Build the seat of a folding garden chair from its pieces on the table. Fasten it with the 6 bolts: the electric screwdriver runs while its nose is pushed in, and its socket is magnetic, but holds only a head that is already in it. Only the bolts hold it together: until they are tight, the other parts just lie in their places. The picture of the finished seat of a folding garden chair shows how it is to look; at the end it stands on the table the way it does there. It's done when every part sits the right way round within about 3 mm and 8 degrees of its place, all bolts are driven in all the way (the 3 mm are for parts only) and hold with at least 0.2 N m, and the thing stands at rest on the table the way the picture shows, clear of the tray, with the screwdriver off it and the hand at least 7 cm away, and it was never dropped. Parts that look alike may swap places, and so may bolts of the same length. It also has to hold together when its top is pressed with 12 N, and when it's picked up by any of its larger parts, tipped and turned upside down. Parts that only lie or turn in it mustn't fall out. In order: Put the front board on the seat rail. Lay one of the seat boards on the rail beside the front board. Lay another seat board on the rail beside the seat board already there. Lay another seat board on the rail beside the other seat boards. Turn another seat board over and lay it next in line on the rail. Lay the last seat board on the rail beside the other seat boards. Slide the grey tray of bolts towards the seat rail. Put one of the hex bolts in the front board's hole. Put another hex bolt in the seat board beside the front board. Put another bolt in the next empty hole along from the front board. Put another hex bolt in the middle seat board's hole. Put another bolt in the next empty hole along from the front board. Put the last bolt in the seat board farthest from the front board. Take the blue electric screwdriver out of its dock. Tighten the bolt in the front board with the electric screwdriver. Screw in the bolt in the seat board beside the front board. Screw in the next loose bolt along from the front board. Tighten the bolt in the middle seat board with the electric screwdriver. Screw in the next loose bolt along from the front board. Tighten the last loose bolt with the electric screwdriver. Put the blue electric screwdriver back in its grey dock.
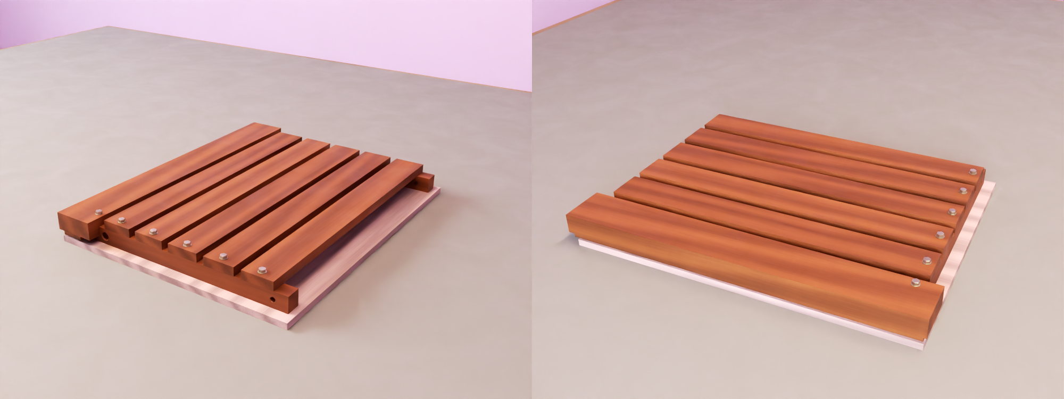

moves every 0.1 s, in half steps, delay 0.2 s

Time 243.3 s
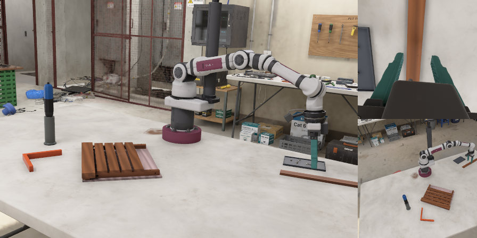C514 R621605542513599496465500406046

R506522497
hold
R500504498
hold
hold
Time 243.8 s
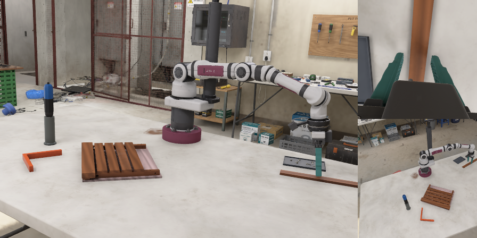C514 R624611542513599496466501406046

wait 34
R498502500
R498508500
R498514498
R498518498
R500514498
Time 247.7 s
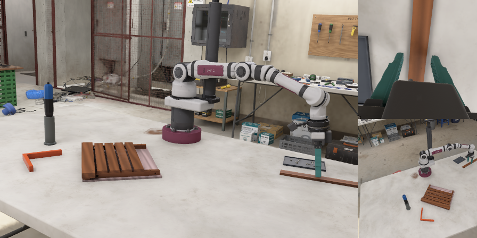C514 R624612542513599496466501406046

R500510498
R500506500
hold
hold
hold
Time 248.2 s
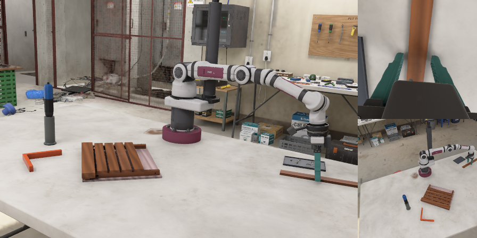C514 R624615542513599496466501406046

R500500500500500500460
R500500500500500500460
R500500500500500500460
R500500500500500500460
R500500500500500500470
hold
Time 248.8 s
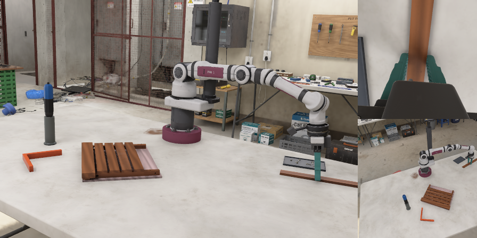C514 R624615542513599496466501406030

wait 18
R500494500
R498488500
R496476500
R494466501500502500500
R481464504500506500500
R465468504500510500500
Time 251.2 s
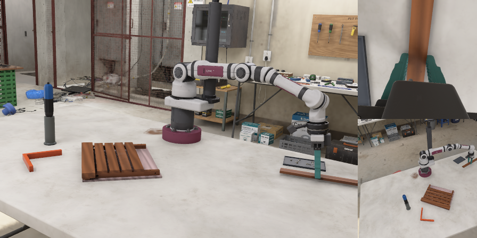C514 R623612542514599496466501406029

R449472508500514500500
R436474512500518502500
R424478515502522502500
R413482515502526502500
R407486517502528502500
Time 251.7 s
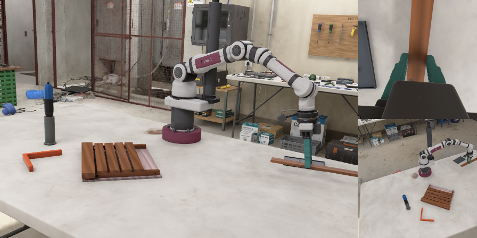C514 R613604543514599494457500410029

R403492518502528502500
R401500518503528504500
R399504518503528504500
R400508514502528502500
R402512512502530502500
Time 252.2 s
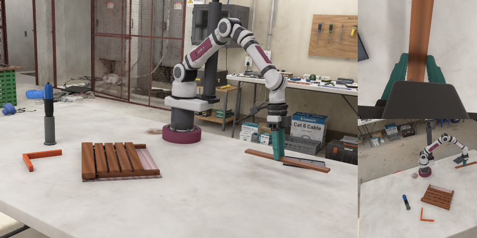C514 R589601547513599491436501424029

R402514512502530502500
R400514512500528502500
R406522512500526504500
R414532513501524504500
R434534510502518502500
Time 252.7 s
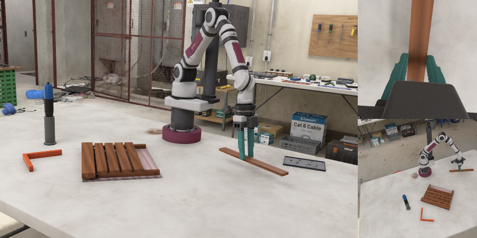C514 R563604550510599489418502443029

R457534507500512502500
R477530503500508502500
R492522499
R498516498
R500510500
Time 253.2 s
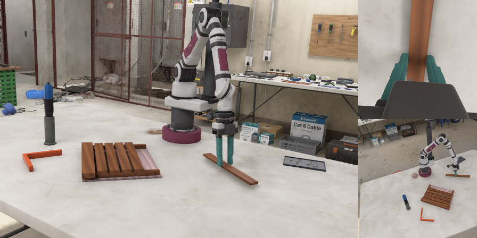C514 R548613552507599488410501456029

hold
R500502500
hold
hold
hold
